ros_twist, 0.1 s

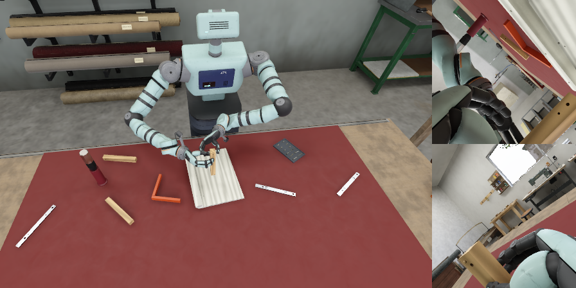R 562 -94 191, 0 100 0, 100 0 0, 15, tips 13 27 104, 19 55 105, 5 55 105. L 504 -85 152, 100 0 0, 0 100 0, 45, tips 13 -10 104, 20 -68 105, 5 -68 105. Base. Camera 1180 -180 981, -65 11 -75, 16 99 1

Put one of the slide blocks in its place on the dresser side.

right_twist: {linear: {x: 0.000, y: 0.000, z: 0.000}, angular: {x: 0.00, y: 0.00, z: 0.00}}
right_gripper: {position: 0.001}
right_thumb: {thumb_x: 0.000, thumb_y: 0.000, thumb_z: 0.000}
right_index: {index_x: 0.000, index_y: 0.000, index_z: 0.000}
right_middle: {middle_x: 0.000, middle_y: 0.000, middle_z: 0.000}
left_twist: {linear: {x: 0.022, y: -0.004, z: 0.000}, angular: {x: 0.00, y: 0.00, z: 0.00}}
left_gripper: {position: 0.046}
left_thumb: {thumb_x: 0.000, thumb_y: 0.000, thumb_z: 0.000}
left_index: {index_x: 0.000, index_y: 0.000, index_z: 0.000}
left_middle: {middle_x: 0.000, middle_y: 0.000, middle_z: 0.000}
cmd_vel: {linear: {x: 0.000, y: 0.000}, angular: {z: 0.00}}
